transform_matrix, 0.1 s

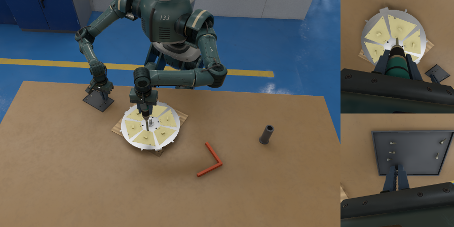R 444 -120 20, 0 -1 -100, 23 -97 1, 6. L 503 218 207, 0 0 -100, 43 -90 0, 36. Base. Camera 1065 728 1173, -50 -34 -80, -56 83 0
right matrix: 0.974 0.227 0.004 0.444 0.227 -0.974 -0.005 -0.120 0.002 0.006 -1.000 0.020; gripper: 0.006
left matrix: 0.905 0.426 0.000 0.503 0.426 -0.905 -0.004 0.218 -0.002 0.004 -1.000 0.207; gripper: 0.036
base: 0.000 0.000 0.000

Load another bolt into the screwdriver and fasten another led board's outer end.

right matrix: 0.974 0.227 0.004 0.456 0.227 -0.974 -0.005 -0.126 0.002 0.006 -1.000 0.023; gripper: 0.000
left matrix: 0.905 0.426 0.001 0.503 0.426 -0.905 -0.004 0.218 -0.001 0.004 -1.000 0.209; gripper: 0.022
